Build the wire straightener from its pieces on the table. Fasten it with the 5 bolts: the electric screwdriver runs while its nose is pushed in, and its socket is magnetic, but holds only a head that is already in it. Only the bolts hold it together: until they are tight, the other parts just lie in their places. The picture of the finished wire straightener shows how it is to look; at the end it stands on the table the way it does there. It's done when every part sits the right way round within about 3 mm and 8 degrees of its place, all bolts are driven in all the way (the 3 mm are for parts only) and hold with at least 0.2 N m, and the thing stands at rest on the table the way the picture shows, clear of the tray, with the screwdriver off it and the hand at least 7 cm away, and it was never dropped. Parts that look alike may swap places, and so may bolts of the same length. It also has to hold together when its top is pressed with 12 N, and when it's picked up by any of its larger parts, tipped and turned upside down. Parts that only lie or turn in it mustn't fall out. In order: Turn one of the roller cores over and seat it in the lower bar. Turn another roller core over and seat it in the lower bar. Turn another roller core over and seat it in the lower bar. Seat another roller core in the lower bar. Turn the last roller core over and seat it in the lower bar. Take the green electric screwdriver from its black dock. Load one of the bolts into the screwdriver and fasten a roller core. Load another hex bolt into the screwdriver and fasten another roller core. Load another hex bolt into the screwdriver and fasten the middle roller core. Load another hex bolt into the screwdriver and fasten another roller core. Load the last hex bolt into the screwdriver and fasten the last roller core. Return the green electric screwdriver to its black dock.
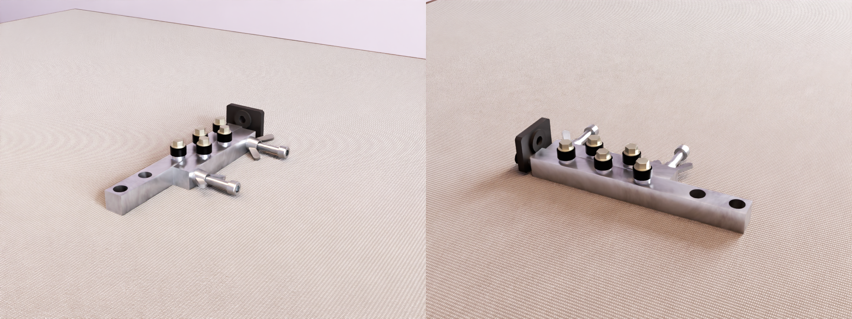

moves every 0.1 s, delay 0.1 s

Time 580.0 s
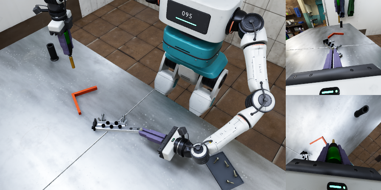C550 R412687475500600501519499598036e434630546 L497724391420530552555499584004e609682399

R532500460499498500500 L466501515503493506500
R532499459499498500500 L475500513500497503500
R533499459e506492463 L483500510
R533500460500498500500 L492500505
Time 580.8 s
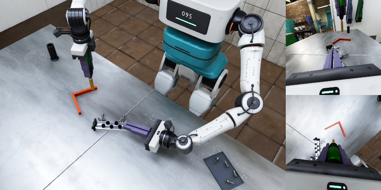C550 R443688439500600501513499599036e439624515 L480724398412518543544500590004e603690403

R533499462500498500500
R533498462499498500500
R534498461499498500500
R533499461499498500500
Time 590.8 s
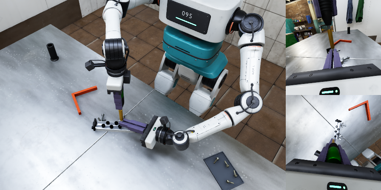C550 R477688399500600501507499600036e473627474 L476720400412519543544500590004e601687402

L498494500
L500497500
L501497499
L501497500
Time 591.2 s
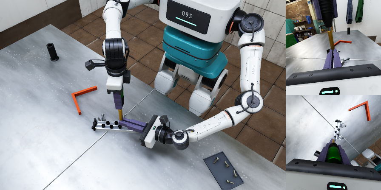C550 R477688399500600501507499600036e473627474 L476718400412519544544500590004e601686402

L500498502
L500499501
L499501500
hold
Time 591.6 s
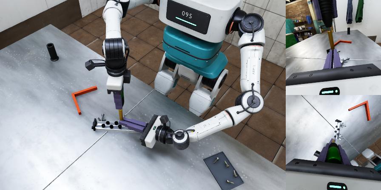C550 R477688399500600501507499600036e473627474 L476718400412519543544500590004e602686402

hold
hold
hold
hold
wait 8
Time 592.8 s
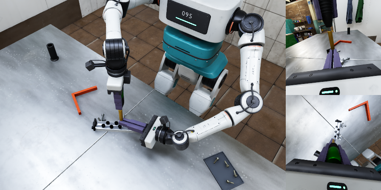C550 R477688399500600501507499600036e473627474 L476719400412519544544500590004e601687402

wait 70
L500499500500500500516
hold
hold
hold
hold
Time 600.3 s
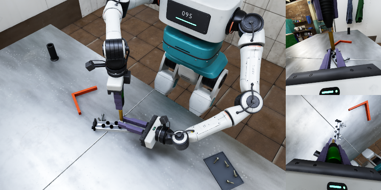C550 R477689399500600501507499600036e473628474 L476718400412519544544500590020e601686402

L503504499
L506505497
R496497501 L509505495
R490497503 L510505495500500500480
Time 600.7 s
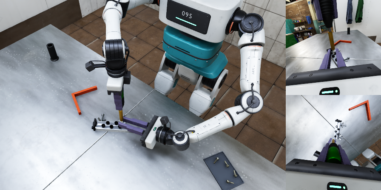C550 R477689399500600501507499600036e472628474 L477719399412519544544500590020e602687402

R479497505 L509505498
R468498507 L507505502499500498500
R462501509 L504505506497500495500
R462505509 L501505508496500491500
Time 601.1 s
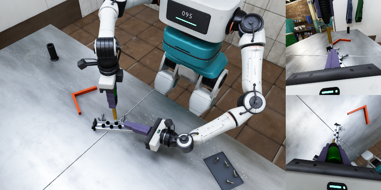C550 R468688401500600501507499600036e469628476 L481722398412520543544500590000e605687402

R470513507499500500500 L500507510495500488500
R480520504 L500509508494500487500
R491521502500500500500 L500510506494500489500
R497516501 L501511503495500491500
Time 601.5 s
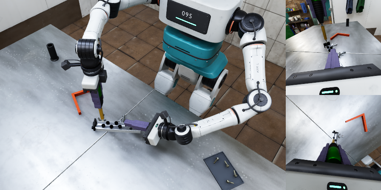C550 R455694404501600500507500600036e463631479 L481725402417537541544499590000e606680398

R500508500 L502512502497500494500
L500511502
L499511501
L499511500
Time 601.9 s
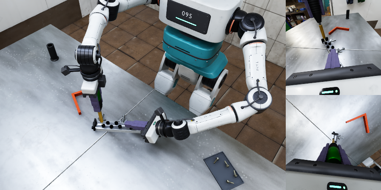C550 R454699404501600500507500600036e462634479 L481730403421547539544500590000e604677396

L500509500
L501508500
L500505500
hold
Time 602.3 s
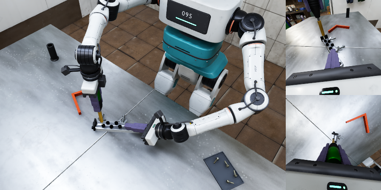C550 R454699404501600500507500600036e462634479 L481734403421546539544500590000e603679398

R500499500
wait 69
R501500500
R502502500
R502503500
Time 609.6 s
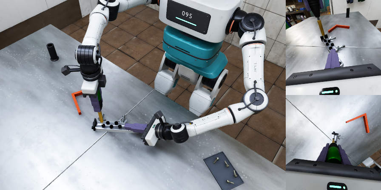C550 R455699404501600500507500600036e462634479 L481734403420546539544500590000e603680398

R501502501
R500501501
hold
hold
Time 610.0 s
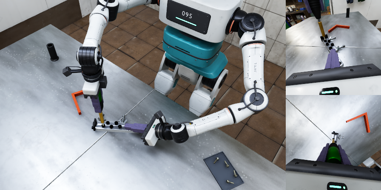C550 R455701404501600500507500600036e462634479 L481734403420546539544500590000e603680398

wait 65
R500499500
R500501500
R500502500
R500503500
R500503499
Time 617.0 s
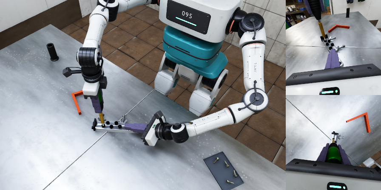C550 R455701404501600500507500600036e462635479 L481734403420546539544500590000e603680398

R500504499
R500504500
R499503500
R499503500
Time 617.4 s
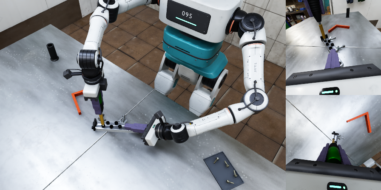C550 R455704404501600500507500600036e462636479 L481734403420546539544500590000e603680398

R500503500
R500503500
R500503500
R500499500 L500500500
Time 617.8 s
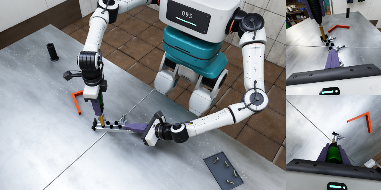C550 R455705404501600500507500600036e461637479 L481734403420546539544500590000e603680398

hold
hold
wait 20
R500500500 L500501500
R500502500 L500503500
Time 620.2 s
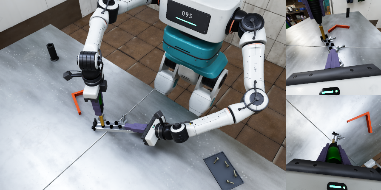C550 R455705404501600500507500600036e462637479 L481734403421546539544500590000e603679398

R500504500 L500506501
R500507500 L501509501
R500508500 L501511500
R500507500 L502511500
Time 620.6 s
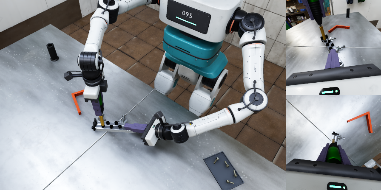C550 R455706404500600500507500600036e462637479 L480734403420545539544500590000e603680398

R500507500
R500508500
hold
hold
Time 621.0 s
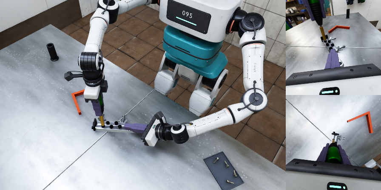C550 R455706404500600499507500600036e461637479 L480734403419544539544500590000e602681399

R500508500
hold
R499508500
R499508500
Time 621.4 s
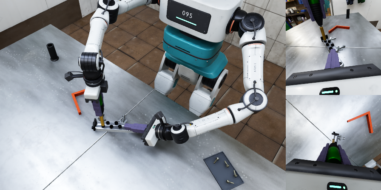C550 R455707404500600499507501600036e461638479 L480734403419544539544500590000e603681399

R499509500
hold
R500509500
R500509499
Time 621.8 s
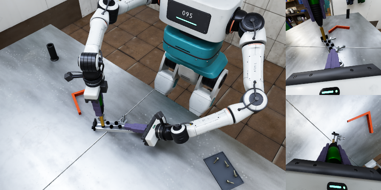C550 R455707404500600499507501600036e461638479 L480734403419544539544500590000e603681399

R500510499
hold
R499510500
R499511500
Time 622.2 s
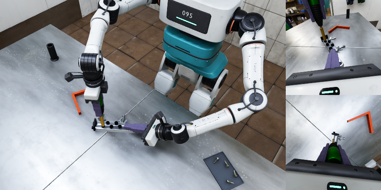C550 R455707404500600500507500600036e462638479 L480734403419544539544500590000e603681399

hold
R500511499
R500512499
hold
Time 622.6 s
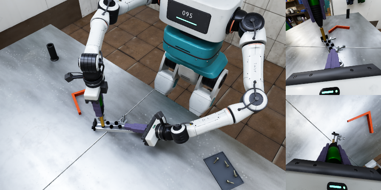C550 R455708404500600500508500600036e462638479 L480734403419544539544500590000e603681399

hold
hold
hold
hold
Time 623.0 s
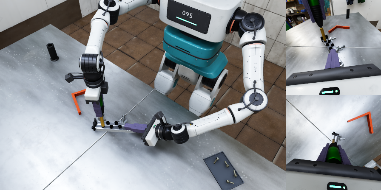C550 R455708404500600500507500600036e462638478 L481734403419544539544500590000e603681399

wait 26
R499509500
R500505500
R500499500
R500493500
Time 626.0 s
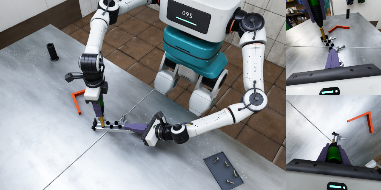C550 R455708404500600500507500600036e461638479 L480734403419544539544500590000e603681399

R499490500
R500490500
R500495500
hold
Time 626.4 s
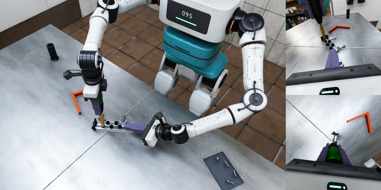C550 R455704404501600500507500600036e461637479 L480734403419544539544500590000e603681398

hold
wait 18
R500498500 L502509501
R500493500 L502500501
R499486499 L504490501499501497516
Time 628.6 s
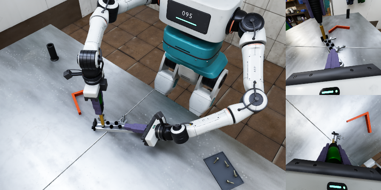C550 R455704404501600500507500600036e461636479 L480734403420545539544500590000e603681398

R499477499 L510481498499503497500
R502471500 L519480494498507496500
R507470499 L531488490496514493500
R516473497 L541496488493520490500
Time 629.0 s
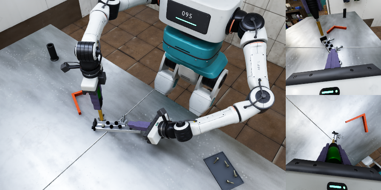C550 R455694404501600500507500600036e463632479 L487728402426550544551500586006e605675396

R529482494500500501500 L546499488491524489500
R539492492 L548498487490526489500
R540499491 L548498486488526489500
R534502491 L548498485487527490500
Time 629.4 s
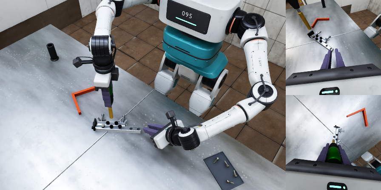C550 R469688401500600500507500600036e467628477 L507726396453567557578500563016e603666393

R524502494 L547498484486527492500e491478496
R514501496 L546499483485527493500
L544498482484527494500
L543497482484527496500
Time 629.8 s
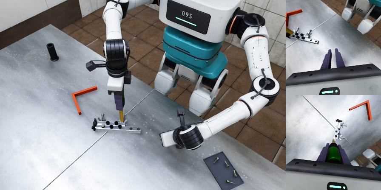C550 R478689399500600500507500600036e472628474 L525726389481582554595501533016e601657391

R500499500 L544496481484527498500
L544496481484526499500
L544497481485526500500
L542498480485526502500
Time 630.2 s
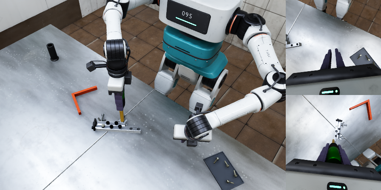C550 R478689399500600500507500600036e472628473 L544724381502593536600501493016e609650390

L540498479485526504500
L539499480486526505500e544491509
L538503480487524506500
L535510482489520506500
